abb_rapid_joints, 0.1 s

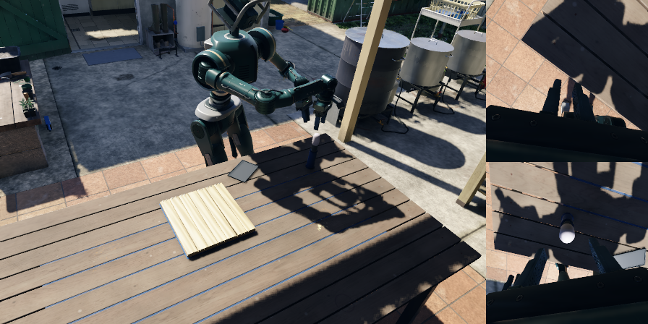R joints 83 7 -76 69 78 -99 60, 527 -3 256, 1 0 -100, 0 -100 0, 70. L joints 13 50 -34 130 35 -89 47, 379 233 114, 35 -2 -94, -6 -100 0, 20. Torso joints 438. Base. Camera 949 -1417 1104, -40 68 -61, 84 54 6
T_ROB_R: MoveAbsJ [82.7,7.5,-75.9,69.1,78.1,-99.1,59.7], vmax, fine, tool0;
T_ROB_R: g_MoveTo 69.6;
T_ROB_L: MoveAbsJ [13.3,50.5,-34.4,129.9,35.2,-89.0,46.9], vmax, fine, tool0;
T_ROB_L: g_MoveTo 19.9;
Set_torso [437.6];
Set_base [0.0,0.0,0.0];

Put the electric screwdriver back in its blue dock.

Stop;
